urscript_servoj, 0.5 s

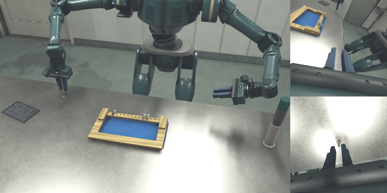R joints 54 80 -77 100 -100 69 21, 379 -449 45, 0 0 -100, 0 -100 0, 16. L joints 17 63 -27 86 134 -86 -87, 379 284 134, -13 -92 -36, -98 7 17, 16. Torso joints 386. Base. Camera 1362 201 832, -77 -18 -61, -23 97 0
servoj([0.9495, 1.4007, -1.3462, 1.7461, -1.7402, 1.2117, 0.3621]) # right
rq_move(218) # right
servoj([0.3001, 1.0987, -0.4750, 1.5023, 2.3300, -1.5050, -1.5258]) # left
rq_move(217) # left
set_torso([0.386])
set_base([0.000, 0.000, 0.0000])

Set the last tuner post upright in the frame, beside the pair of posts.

servoj([0.9375, 1.3927, -1.3520, 1.7364, -1.7499, 1.1935, 0.3641]) # right
servoj([0.3026, 1.0987, -0.4765, 1.5026, 2.3278, -1.5060, -1.5224]) # left
set_base([0.000, 0.000, 0.0002])
